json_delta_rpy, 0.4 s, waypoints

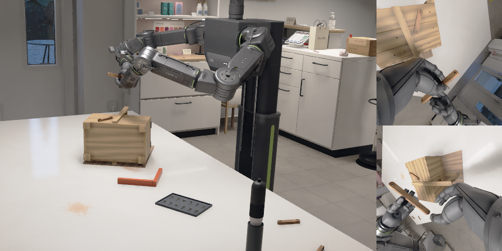R 514 -43 286, 0 100 0, 26 0 -97, 29, tips 12 19 104, 19 60 105, 5 60 105, -8 34 56, -18 33 50. L 586 9 305, 0 -100 -1, -26 -1 97, 8, tips 13 -28 105, 20 -49 105, 6 -49 105, -9 -36 47, -18 -35 43. Base. Camera 1262 1782 622, -47 -84 -26, -88 48 4

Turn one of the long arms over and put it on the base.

{"right": {"position": {"x": 1.1, "y": -1.1, "z": -0.7}, "rotation": {"roll": 0.2, "pitch": 0.1, "yaw": 0.0}, "thumb": {"thumb_x": 0.1, "thumb_y": -0.1, "thumb_z": 0.0}, "index": {"index_x": 0.1, "index_y": 0.6, "index_z": 0.8}, "middle": {"middle_x": 0.2, "middle_y": 0.1, "middle_z": -0.4}, "ring": {"ring_x": 0.0, "ring_y": 0.0, "ring_z": 0.1}, "little": {"little_x": 0.1, "little_y": 0.0, "little_z": 0.1}}, "left": {"position": {"x": 1.1, "y": -1.4, "z": -0.6}, "grip": 0.00, "thumb": {"thumb_x": 0.5, "thumb_y": -12.1, "thumb_z": -4.0}, "index": {"index_x": -1.3, "index_y": 6.6, "index_z": -2.6}, "middle": {"middle_x": -1.0, "middle_y": 5.6, "middle_z": -2.8}, "ring": {"ring_x": -0.1, "ring_y": -0.2, "ring_z": -0.1}, "little": {"little_x": 0.5, "little_y": 0.8, "little_z": 0.6}}, "base": {"forward": 0.2, "left": -0.1, "turn_left": 0.0}}
